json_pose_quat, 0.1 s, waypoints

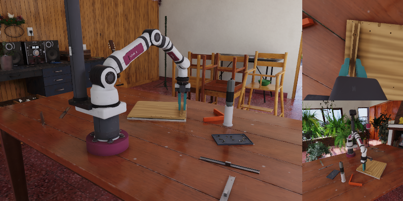R 509 -39 40, 0 -1 -100, -51 86 -1, 15. Camera -596 -710 457, 75 60 -28, 63 -78 -1
{"arm": {"position": [0.509, -0.039, 0.040], "rotation": [0.001, 0.264, -0.964, 0.003], "gripper": 0.015}}

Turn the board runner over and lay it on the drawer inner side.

{"arm": {"position": [0.510, -0.039, 0.036], "gripper": 0.010}}
